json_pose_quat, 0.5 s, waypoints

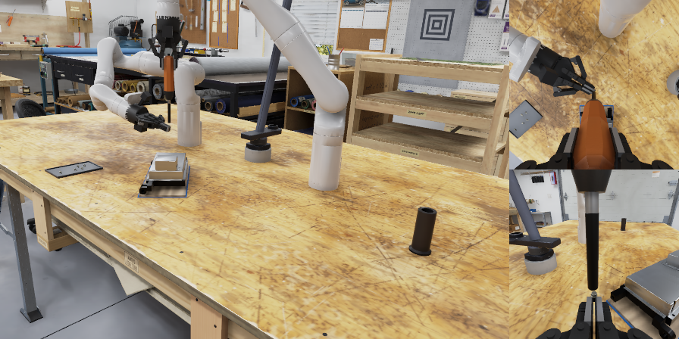R 256 -232 876, -26 94 -24, 97 26 0, 2. L 248 -207 1102, 0 -1 -100, -75 66 -1, 32. Camera 1137 976 1203, -72 -62 -31, -67 74 5
{"right": {"position": [0.256, -0.232, 0.876], "rotation": [0.491, -0.479, -0.624, -0.374], "gripper": 0.002}, "left": {"position": [0.248, -0.207, 1.102], "rotation": [0.002, 0.410, -0.912, 0.004], "gripper": 0.032}}

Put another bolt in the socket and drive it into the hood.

{"right": {"gripper": 0.000}, "left": {"position": [0.249, -0.207, 1.092], "rotation": [0.001, 0.410, -0.912, 0.003], "gripper": 0.000}}
